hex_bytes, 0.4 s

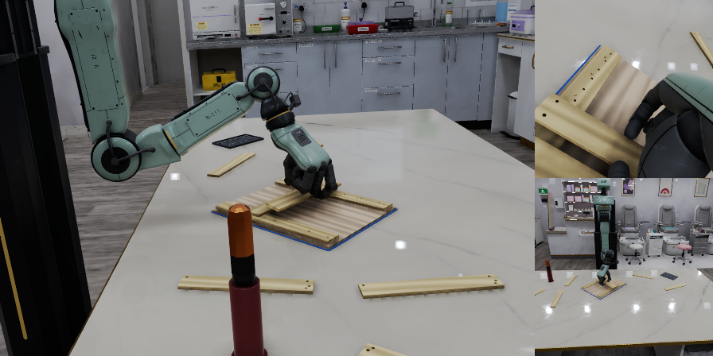R 69 414 1108, -7 98 17, 73 17 -67, 17, tips 23 31 129, 23 80 130, 8 54 76, -14 51 68. Base. Camera 445, -2 32 95, 100 5 0

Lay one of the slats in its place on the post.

76F83A8637C18487F9FAC800800800800800800800800800800800800800800800
